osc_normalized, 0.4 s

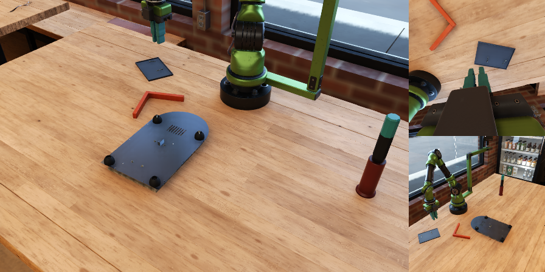R 70 -308 152, 2 0 -100, -11 -99 -1, 11. Camera 968 527 720, -63 -45 -63, -58 81 0

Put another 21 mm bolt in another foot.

[-0.154, -0.193, -0.445, -0.084, -0.309, -0.398, 0.76]
